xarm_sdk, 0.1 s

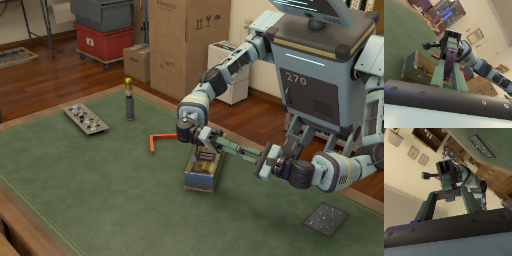R 606 53 191, -17 98 -3, -63 -13 -77, 52. L 602 71 190, 18 -98 1, -75 -13 64, 16. Base. Camera 1550 775 918, -62 -62 -48, -71 70 2
right.set_servo_cartesian([606.0, 52.8, 190.8, -92.3, 39.7, 8.5])
right.set_gripper_position(403)
left.set_servo_cartesian([601.7, 71.0, 189.5, 89.5, -49.9, 10.5])
left.set_gripper_position(127)
base.move(0.0, 0.0, 0.0)

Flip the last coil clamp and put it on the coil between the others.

right.set_servo_cartesian([606.2, 52.8, 191.3, -92.3, 39.7, 8.5])
right.set_gripper_position(387)
left.set_servo_cartesian([601.0, 70.3, 188.6, 89.6, -49.9, 10.3])
left.set_gripper_position(281)
base.move(0.0, -0.2, 0.0)
